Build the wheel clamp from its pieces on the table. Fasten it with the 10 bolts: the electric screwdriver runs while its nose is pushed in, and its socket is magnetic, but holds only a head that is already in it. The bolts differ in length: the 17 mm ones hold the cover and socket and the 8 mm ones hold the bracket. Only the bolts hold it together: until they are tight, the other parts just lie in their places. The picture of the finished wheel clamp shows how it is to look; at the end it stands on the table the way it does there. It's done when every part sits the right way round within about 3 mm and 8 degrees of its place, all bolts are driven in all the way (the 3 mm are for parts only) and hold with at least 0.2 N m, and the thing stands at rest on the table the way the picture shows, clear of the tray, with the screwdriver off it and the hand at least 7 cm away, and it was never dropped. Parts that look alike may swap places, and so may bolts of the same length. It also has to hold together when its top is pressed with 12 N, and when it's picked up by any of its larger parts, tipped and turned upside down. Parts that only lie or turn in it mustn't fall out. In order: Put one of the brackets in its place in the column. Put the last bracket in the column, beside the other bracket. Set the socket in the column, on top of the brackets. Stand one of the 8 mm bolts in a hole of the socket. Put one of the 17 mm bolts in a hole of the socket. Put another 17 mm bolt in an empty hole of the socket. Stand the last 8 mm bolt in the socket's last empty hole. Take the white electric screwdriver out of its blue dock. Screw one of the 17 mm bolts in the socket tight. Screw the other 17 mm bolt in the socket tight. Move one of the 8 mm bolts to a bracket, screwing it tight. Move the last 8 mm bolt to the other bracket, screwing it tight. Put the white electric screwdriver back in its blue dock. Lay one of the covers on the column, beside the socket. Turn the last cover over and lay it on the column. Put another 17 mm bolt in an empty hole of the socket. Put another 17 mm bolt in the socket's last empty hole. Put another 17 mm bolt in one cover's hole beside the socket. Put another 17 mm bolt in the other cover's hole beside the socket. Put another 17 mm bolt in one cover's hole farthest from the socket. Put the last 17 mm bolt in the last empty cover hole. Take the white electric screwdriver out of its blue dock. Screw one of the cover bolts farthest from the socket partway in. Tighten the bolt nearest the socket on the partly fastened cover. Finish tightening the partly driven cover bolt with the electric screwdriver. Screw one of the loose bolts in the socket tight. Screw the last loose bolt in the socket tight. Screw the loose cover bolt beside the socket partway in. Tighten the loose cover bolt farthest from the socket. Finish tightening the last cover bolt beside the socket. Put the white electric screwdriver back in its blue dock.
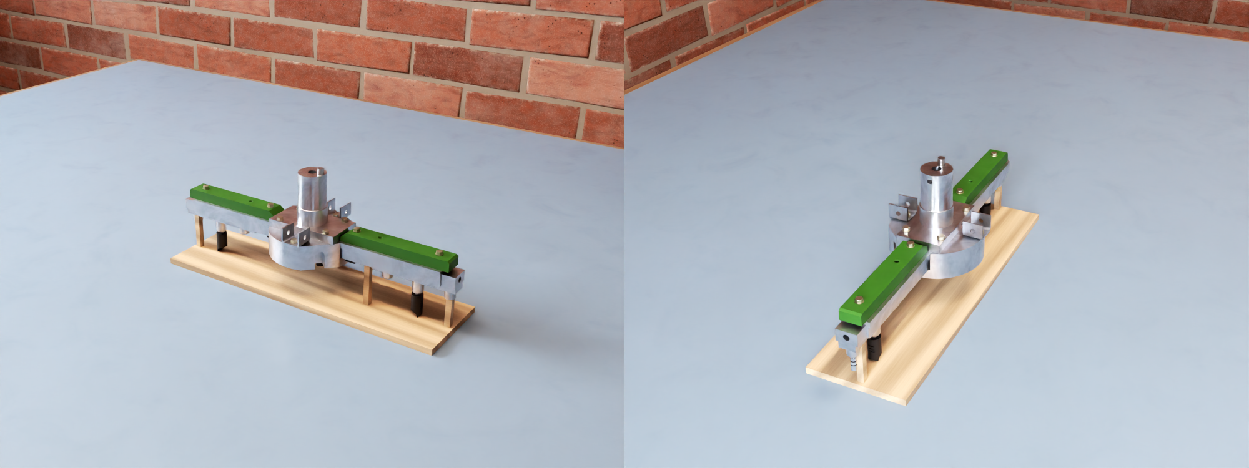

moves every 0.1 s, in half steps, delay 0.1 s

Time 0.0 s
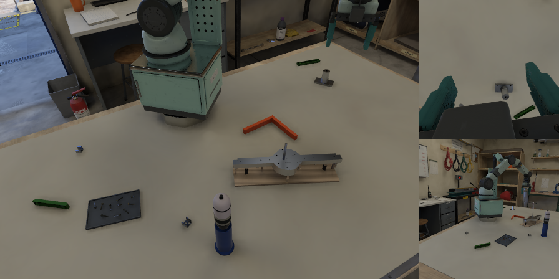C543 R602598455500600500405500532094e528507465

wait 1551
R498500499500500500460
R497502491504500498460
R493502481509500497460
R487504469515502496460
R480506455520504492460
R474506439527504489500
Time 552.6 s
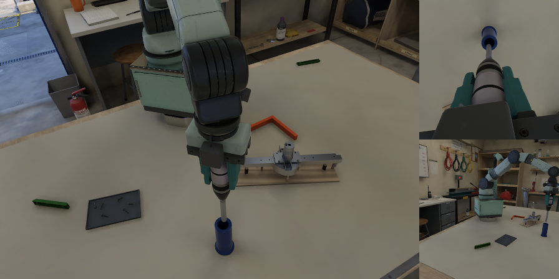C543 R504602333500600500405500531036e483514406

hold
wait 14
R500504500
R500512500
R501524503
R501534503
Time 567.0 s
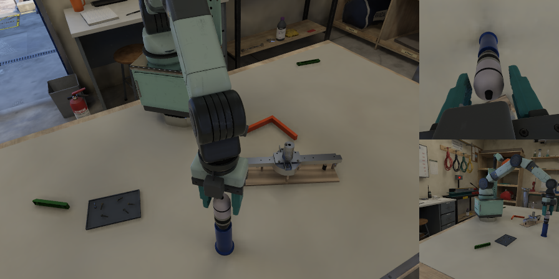C543 R503621333500600500405500531052e484521401

R478436500500506500500
R462456499500512500470
R448480502501516498500
R431500502500520500500
R416522504500524500500
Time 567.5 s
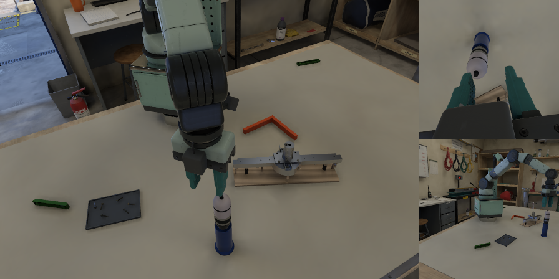C543 R496605333500600500408500539035e479513406

R408532504500528500500
R405534506500530500500
R407532510500530500500
R406534514500530500500
R410534516500528500500
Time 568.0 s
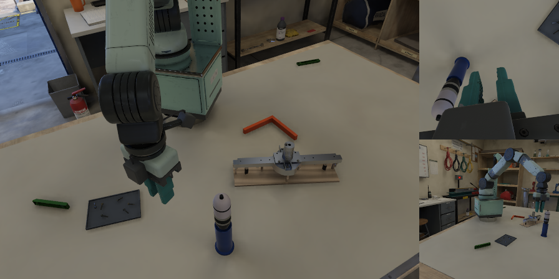C543 R471613334500600500421500561022e470512404

R408534518499528502500
R407536520499528502500
R409536521500528500500
R410536524502530501500
R413536526500530500500
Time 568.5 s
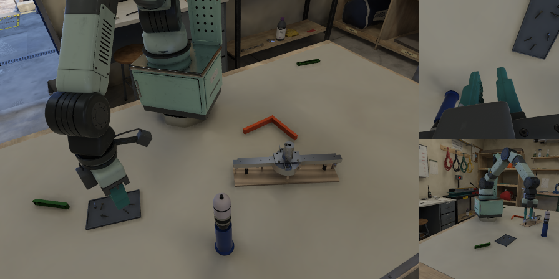C543 R446623339500600499440501580022e459514403

R413536526500528500500
R412536527500528500500
R414534531500530500500
R414532534500530500500
R415532537500528500500
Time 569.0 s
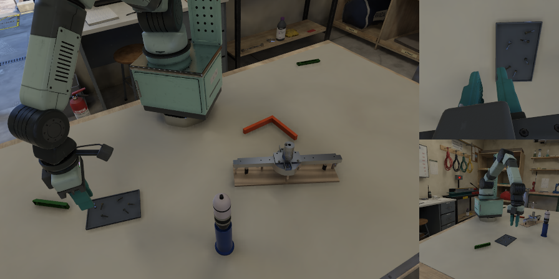C543 R422633346500600500465500594022e447518401

R415534537500528500500
R417536538500530500500
R416534540499530502500
R417536541499528502500
R422536541500528500500
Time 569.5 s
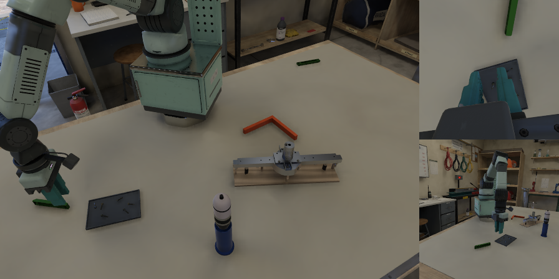C543 R398642357500600500492500600022e434524401

R428538539500526500500
R441538530500520500500
R454538525502516501500
R473534515500512500500
R483528510
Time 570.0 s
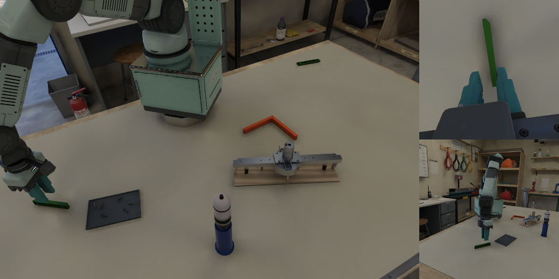C543 R381652366500600500514500599022e422533402

R494518506
R499510502
R500506500
hold
hold
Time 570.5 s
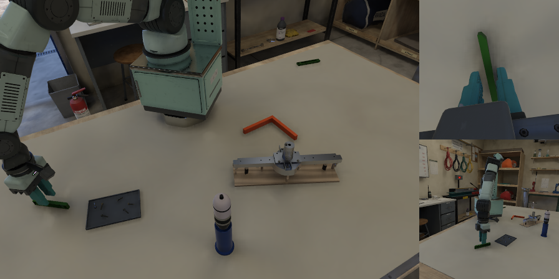C543 R378657367500600500517500599022e419536401

hold
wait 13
R501506498501502503500
R503512499
R502518501
R502522501
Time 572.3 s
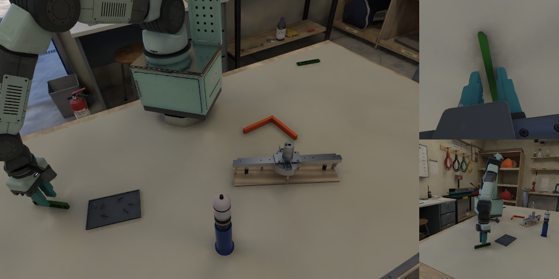C543 R379659367499600500517500598022e420537401

R500516500500502500500
R500508500
hold
hold
R500500500500500500497
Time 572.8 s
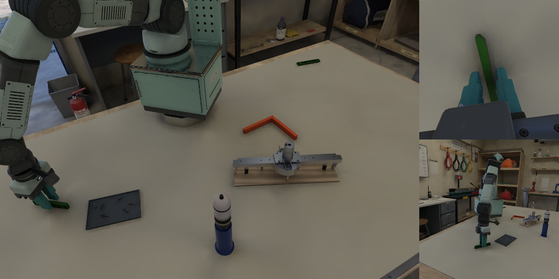C543 R379662367499600500518500598022e419540400

hold
hold
hold
R500500500500500500497
hold
R500500500500500500497
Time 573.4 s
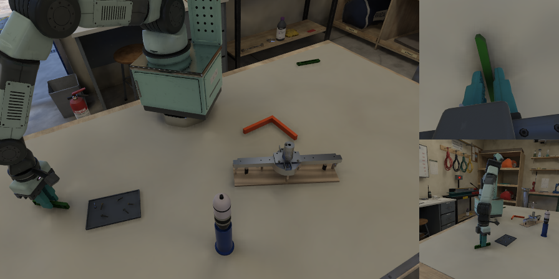C543 R379662367499600500518500598016e419540400

hold
R500500500500500500497
hold
R500500500500500500497
hold
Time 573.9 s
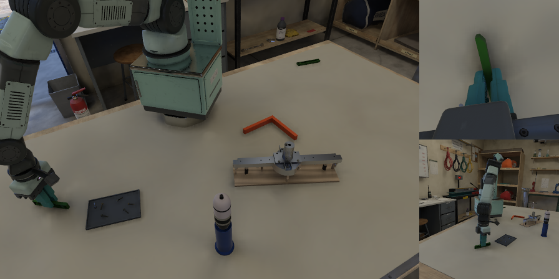C543 R379662367499600500518500598009e419540400

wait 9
R500498500
R500492500
R501486503500498500500
R499484512500494500500
R496480524500488500500
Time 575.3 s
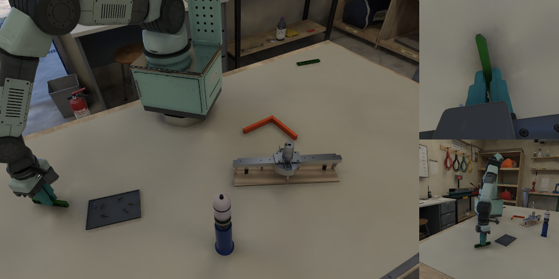C543 R379660368499600500517500599009e419538400

R494478542500482500500
R493478560500474500500
R494486578501466498500
R493492587501462498500
R493496587500464500500
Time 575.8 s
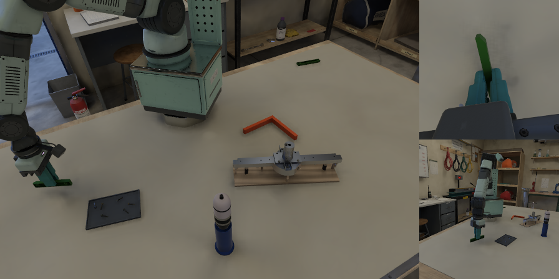C543 R377655384499600500493500600009e414529408

R495502579500466500500
R495510564501472498500
R495516550501480498500
R498520532501488498500
R499522516
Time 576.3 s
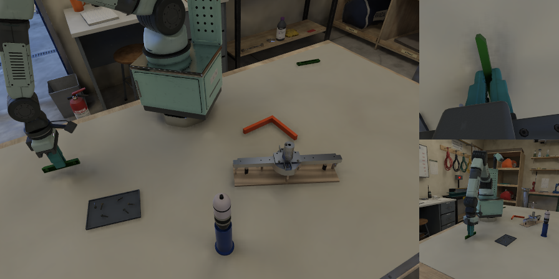C543 R375657401500600500467500595009e405524420

R498520506
R499514502500500500500
R500508500
R502504501
hold
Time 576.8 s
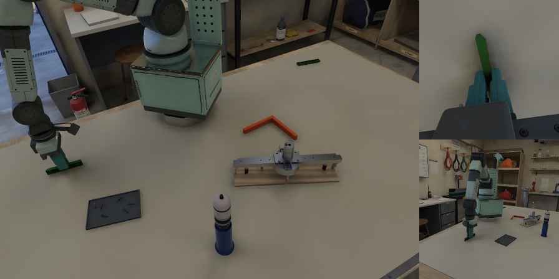C543 R375661403500600500466500594009e402528421

hold
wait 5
R500502500502500501500
R501502498508500503500
R502502497516500506500
R502500494523500508500
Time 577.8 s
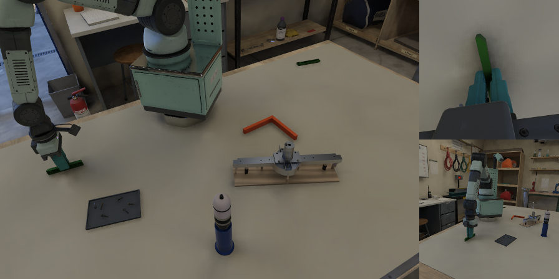C543 R375662403499600502466498594009e404528418

R501500496529500510500
R501500496534500511500
R502498497535500512500
R503500495535498512500
R502502494535498512500
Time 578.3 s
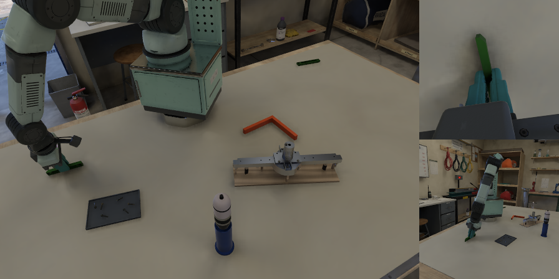C543 R376662401490595529468469590009e422536400

R501502496534500513500
R502502497534500513500
R502502497535500512500
R501500496534500511500
R501500496534500511500
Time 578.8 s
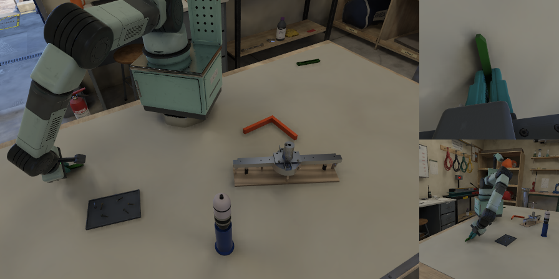C543 R376662400479578558474438574009e437554388

R501500496535500512500
R502500497533500512500
R501498498527498511500
R501500498520498506500
R500500500512500503504
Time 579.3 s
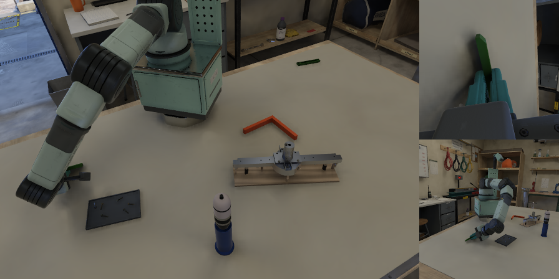C543 R377661399471555578481416552009e442572386

hold
hold
hold
hold
hold
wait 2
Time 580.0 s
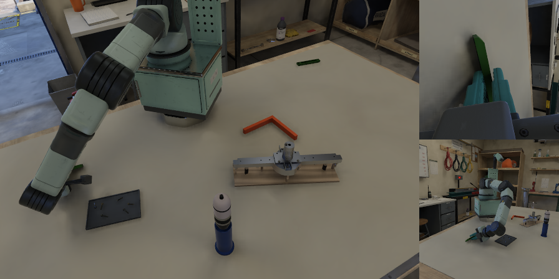C543 R377661399471550581483414547013e442576386

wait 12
R499500497
R501498496
R502494494
R504488491
R505484489494500498500
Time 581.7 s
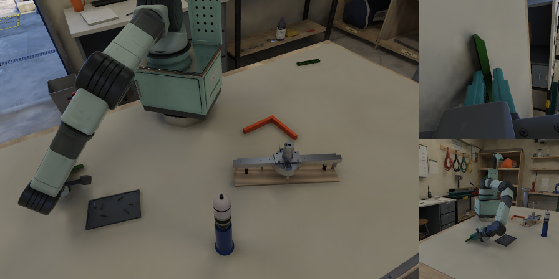C543 R377661398471550581483414547013e442576386

R503480488488500497517
R503480492478500493500
R502482497469500489500
R500486500457500485500
R498492503449500483500
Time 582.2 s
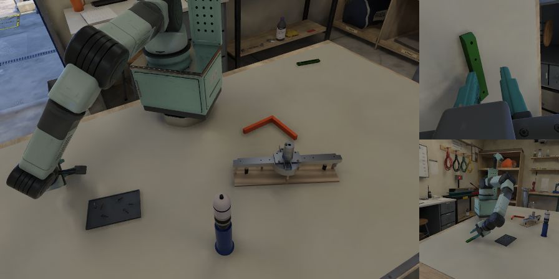C543 R378656396475567570477426563030e443562386

R496494507446500480500
R498496506446500480500
R497498508445502482500
R497500508447500482500
R497504508453500483500
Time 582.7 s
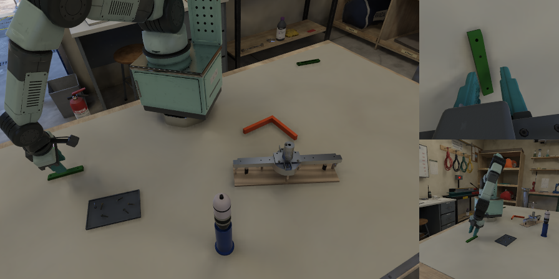C543 R377655398490596527468471590030e428534398

R497510505463500487500
R498516503474500492500
R498518503483500493500
R500518500491500496500
R499514502
